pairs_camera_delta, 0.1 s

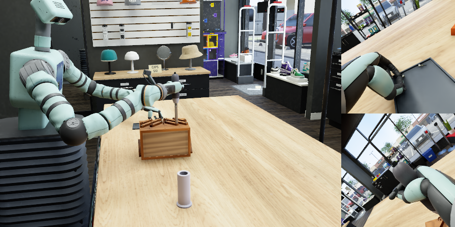R 23 -128 1356, 11 -30 95, 99 2 -11, 0, tips 11 47 97, 18 25 96, 5 35 64. L -73 57 1816, 21 98 -5, -97 20 -14, 0, tips 15 -33 90, 16 -44 91, 5 -36 58. Base. Camera 543, -3 -96 -27

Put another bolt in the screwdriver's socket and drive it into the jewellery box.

R: position x=+0 y=-16 z=-3 rotation rx=+1.1 ry=-0.2 rz=+0.4 thumb thumb_x=+7 thumb_y=+11 thumb_z=-6 index index_x=+2 index_y=-7 index_z=-5 middle middle_x=+0 middle_y=+0 middle_z=-3 | L: position x=+1 y=-16 z=-7 rotation rx=-0.6 ry=+0.1 rz=-0.3 thumb thumb_x=+0 thumb_y=-1 thumb_z=+0 index index_x=+1 index_y=+2 index_z=+0 middle middle_x=+0 middle_y=+0 middle_z=+0 | base forward=+0 left=+0 turn_left=+0.0
